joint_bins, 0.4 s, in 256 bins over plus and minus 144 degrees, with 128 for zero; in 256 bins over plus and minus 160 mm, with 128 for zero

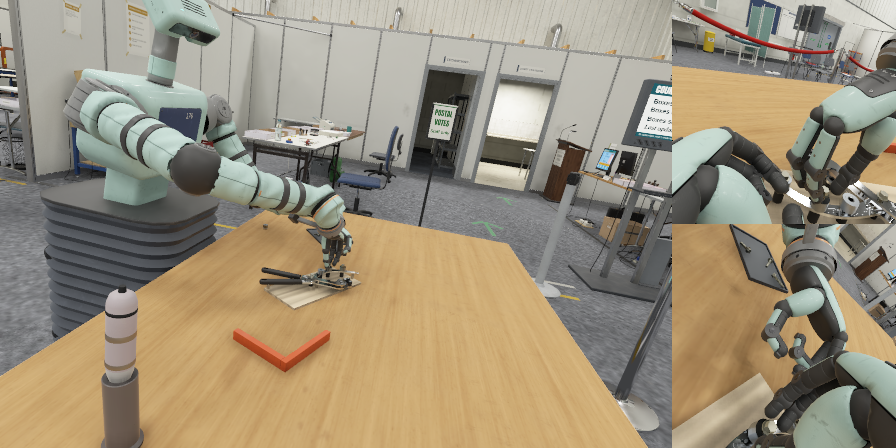R joints 80 38 -77 72 113 -51 -18, 581 -34 50, 0 -1 -100, 30 95 -1, 13, tips 13 27 105, 20 53 106, 5 52 105. L joints 38 12 -9 76 87 -67 30, 574 16 55, -22 -84 -50, -97 26 0, 5, tips 15 -27 90, 15 -52 92, 5 -36 62. Torso joints 205. Base. Camera 739 -945 449, -16 94 -30, 97 21 14

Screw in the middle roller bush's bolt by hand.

129 116 137 105 147 99 97 42 128 128 128 128 128 128 128 128 128 128 128 128 128 128 128 128 13 128 128 128 128 128 128 128 128 128 128 128 128 128
